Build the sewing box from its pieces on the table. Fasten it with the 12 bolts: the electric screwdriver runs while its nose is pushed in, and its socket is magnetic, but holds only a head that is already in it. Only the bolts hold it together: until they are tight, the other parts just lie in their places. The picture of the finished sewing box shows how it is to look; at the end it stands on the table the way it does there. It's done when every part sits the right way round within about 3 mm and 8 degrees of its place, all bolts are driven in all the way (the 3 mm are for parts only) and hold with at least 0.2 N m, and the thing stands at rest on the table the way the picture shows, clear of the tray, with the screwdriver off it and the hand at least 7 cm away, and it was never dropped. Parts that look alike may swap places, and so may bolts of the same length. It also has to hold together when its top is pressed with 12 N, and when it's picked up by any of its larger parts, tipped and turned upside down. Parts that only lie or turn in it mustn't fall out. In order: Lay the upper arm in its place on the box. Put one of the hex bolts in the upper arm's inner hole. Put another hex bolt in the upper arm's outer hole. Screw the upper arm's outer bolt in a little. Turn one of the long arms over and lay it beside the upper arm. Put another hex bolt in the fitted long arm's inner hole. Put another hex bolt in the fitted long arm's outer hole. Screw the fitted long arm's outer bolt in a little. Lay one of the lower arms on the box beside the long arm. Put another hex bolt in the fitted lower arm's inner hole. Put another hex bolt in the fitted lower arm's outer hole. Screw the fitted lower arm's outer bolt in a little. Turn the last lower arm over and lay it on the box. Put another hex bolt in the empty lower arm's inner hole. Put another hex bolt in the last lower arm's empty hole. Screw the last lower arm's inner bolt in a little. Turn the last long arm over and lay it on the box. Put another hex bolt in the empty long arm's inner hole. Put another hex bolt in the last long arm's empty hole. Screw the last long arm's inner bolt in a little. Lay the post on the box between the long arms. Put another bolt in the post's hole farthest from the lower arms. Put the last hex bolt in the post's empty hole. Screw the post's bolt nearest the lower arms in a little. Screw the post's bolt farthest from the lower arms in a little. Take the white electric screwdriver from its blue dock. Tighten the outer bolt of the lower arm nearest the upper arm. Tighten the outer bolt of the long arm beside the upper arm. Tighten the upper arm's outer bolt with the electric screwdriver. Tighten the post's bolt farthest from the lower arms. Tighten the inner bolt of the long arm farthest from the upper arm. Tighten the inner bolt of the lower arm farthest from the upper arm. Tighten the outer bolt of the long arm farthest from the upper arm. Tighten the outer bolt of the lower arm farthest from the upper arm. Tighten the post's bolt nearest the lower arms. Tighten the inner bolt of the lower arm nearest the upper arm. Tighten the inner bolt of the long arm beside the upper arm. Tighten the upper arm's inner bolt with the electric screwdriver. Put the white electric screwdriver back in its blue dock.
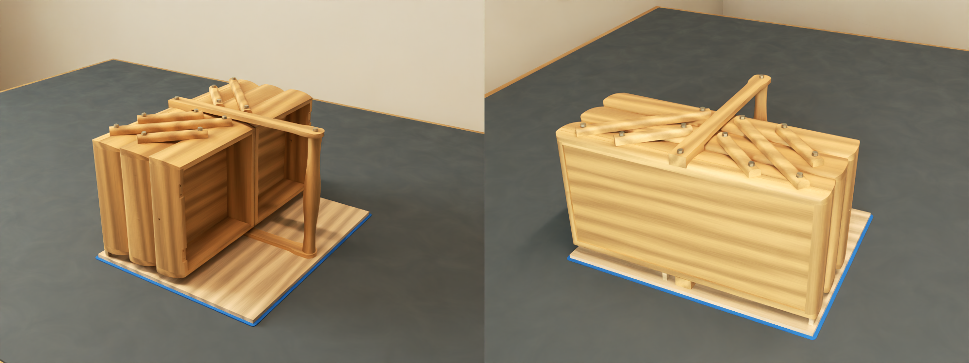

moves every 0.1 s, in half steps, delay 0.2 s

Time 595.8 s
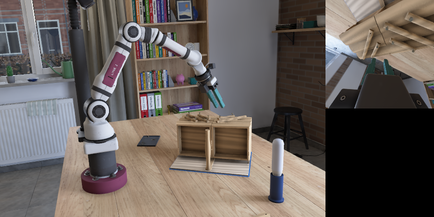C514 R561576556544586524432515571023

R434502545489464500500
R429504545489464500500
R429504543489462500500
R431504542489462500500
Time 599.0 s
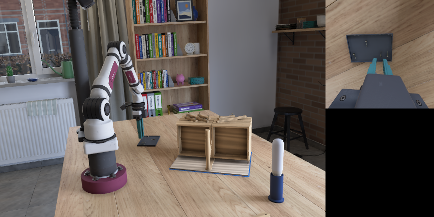C514 R469623602501600499473499404018

hold
hold
hold
hold
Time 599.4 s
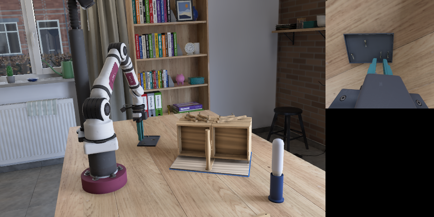C514 R469625602501600499474499404018

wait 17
R502502499500500500492
R503512497
R502520495
R501520497
R500516500500498500500
R498510501
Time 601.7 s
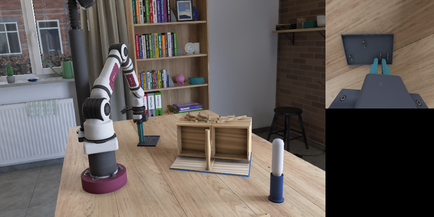C514 R469628602501600499474499404010

R498506501
hold
hold
R500500500500500500490
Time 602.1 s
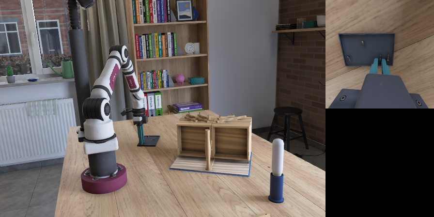C514 R469630602501600499475499403010

hold
hold
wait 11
R498486501
R497464499
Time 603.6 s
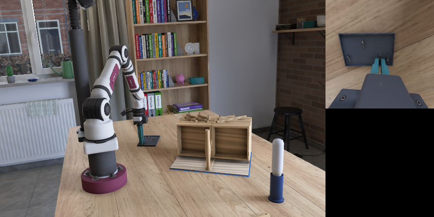C514 R469630602501600499475499403006

R499438498503500501500
R501416497506500504500
R510406494507504506500
R522404489506506509500
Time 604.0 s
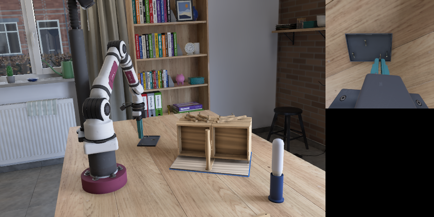C514 R469620602501600501475501403006

R533406481503510514500
R542408471502512516500
R552418463503516518500
R561428459504518520500
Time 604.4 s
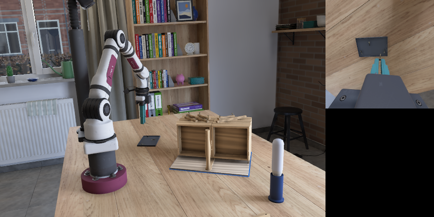C514 R474600599493600506469503405006

R569442456502520523500
R572450454505520524500
R575458451508522525500
R576462447510522526500
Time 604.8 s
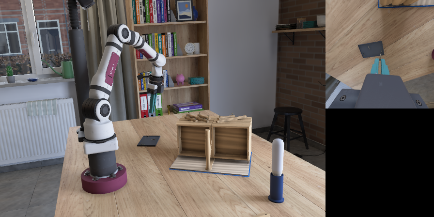C514 R487586590479597511456501410006

R575466445510522526500
R571472444512522525500
R565478447516522524500
R562482450518522523500
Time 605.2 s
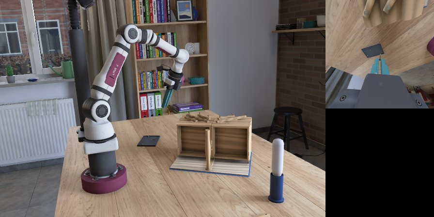C514 R503578579463590524443498418006

R560484451520522522500
R559486449521520522500
R558490445523520521500
R555494444524520518500
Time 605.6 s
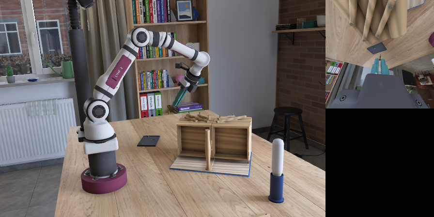C514 R514574569455580540432498427006

R552496447526520518500
R548498453526520518500
R546500454527518515500
R546500452527518515500
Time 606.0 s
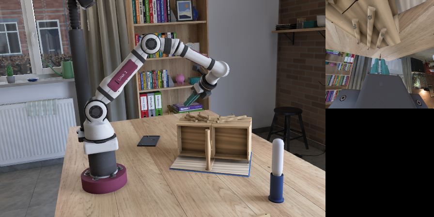C514 R527572556452562562421500439006

R543500451529518514500
R537504453529518514500
R533508457529518512500
R529512463529518512500
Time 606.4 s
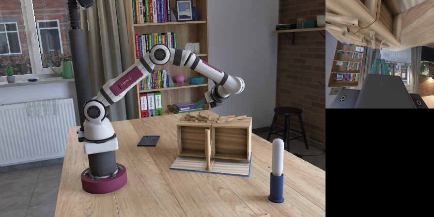C514 R536572546455542579414503450006

R523512470527516513500
R515514477522512513500
R509516486516508509500
R504518494509504505500
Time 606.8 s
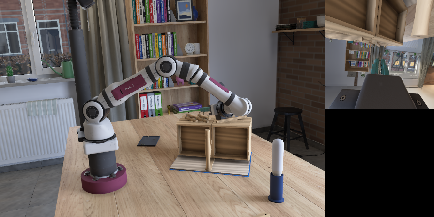C514 R542574539462520590408503461006

R499514498
R498508501500500500500
R500502500
R500500500
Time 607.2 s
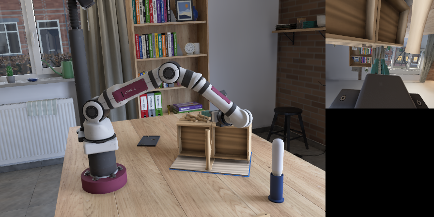C514 R542577537464514592407502464006

hold
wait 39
R504500500
R520500503
R537500507
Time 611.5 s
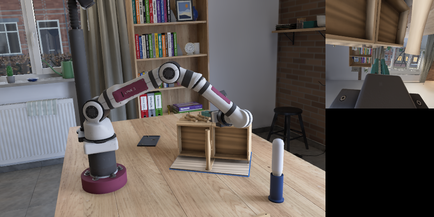C514 R542577537464514592407502464006

R545500506
R545502504
R537502503
R527502504
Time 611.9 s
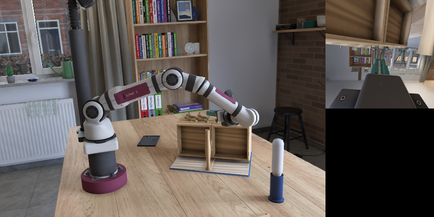C514 R549577538463514592407502463006

R519506503
R513508501
R509508501
R507508502
